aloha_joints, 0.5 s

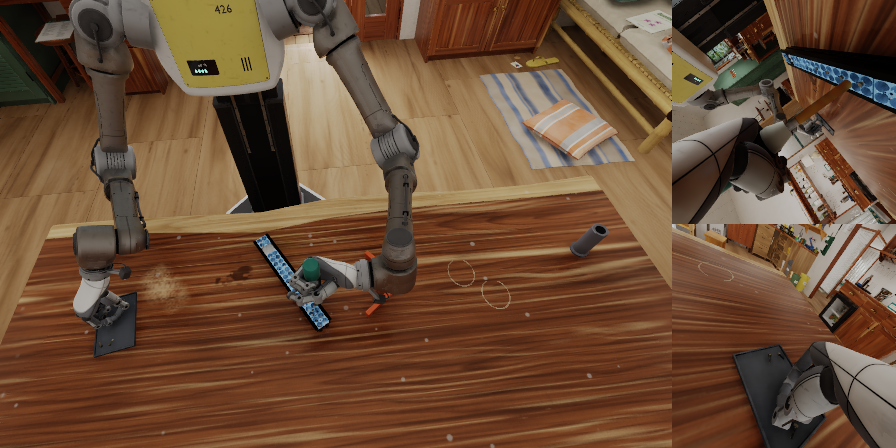R joints 10 23 -19 101 -3 -86 69, 586 -343 6, 0 12 -99, 71 -70 -8, 0, tips 19 45 122, 20 57 123, 7 48 71, -11 45 63. L joints 32 31 -14 78 122 -78 -167, 675 121 187, 58 -82 -3, 82 58 3, 0, tips 22 -63 116, 22 -40 73, 6 -39 73, -10 -36 67. Torso joints 765. Base. Camera 954 203 869, -56 4 -83, 11 99 -2
[0.555, 0.548, -0.240, 1.357, 2.125, -1.360, -2.921, 0.00, 0.022, -0.063, 0.116, 0.022, -0.040, 0.073, 0.006, -0.039, 0.073, -0.010, -0.036, 0.067, 0.177, 0.397, -0.325, 1.759, -0.058, -1.493, 1.209, 0.00, 0.019, 0.045, 0.122, 0.020, 0.057, 0.123, 0.007, 0.048, 0.071, -0.011, 0.045, 0.063, 0.765, 0.000, 0.000, 0.000]

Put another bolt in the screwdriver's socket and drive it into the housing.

[0.556, 0.550, -0.243, 1.361, 2.122, -1.357, -2.913, 0.00, 0.024, -0.071, 0.111, 0.022, -0.047, 0.061, 0.005, -0.050, 0.064, -0.011, -0.045, 0.059, 0.183, 0.398, -0.320, 1.781, -0.055, -1.520, 1.202, 0.00, 0.018, 0.047, 0.121, 0.020, 0.054, 0.122, 0.007, 0.048, 0.071, -0.011, 0.045, 0.064, 0.765, 0.000, 0.000, 0.000]
